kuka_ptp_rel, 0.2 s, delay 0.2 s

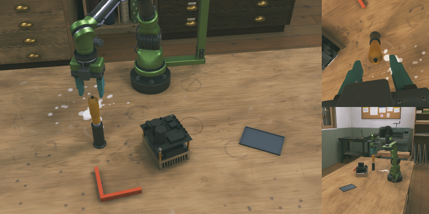R joints 16 14 -22 91 -21 91 -50, 339 -225 246, 1 1 -100, -26 -97 -1, 55. Camera 1372 -139 1070, -74 10 -66, 13 99 0

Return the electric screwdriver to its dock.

; hold
